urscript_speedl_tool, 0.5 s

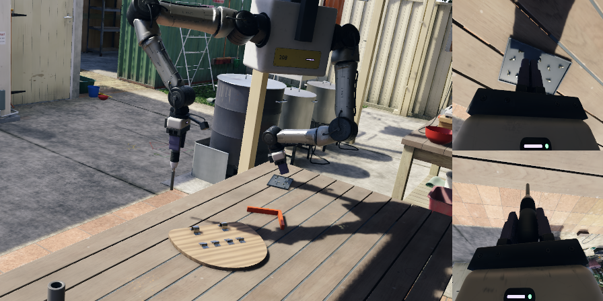R -103 541 1699, 0 100 0, -29 0 -96, 31. L 367 749 2171, 45 89 -5, -11 0 -99, 2. Base. Camera 801, 4 30 95, 99 -13 0

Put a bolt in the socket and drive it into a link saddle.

speedl(in_tool([0.000, 0.000, 0.000, 0.00, 0.00, 0.00]), a=5) # right
rq_move(255) # right
speedl(in_tool([0.018, 0.000, -0.037, 0.00, 0.00, 0.00]), a=5) # left
rq_move(248) # left
set_base([0.000, 0.000, 0.000])
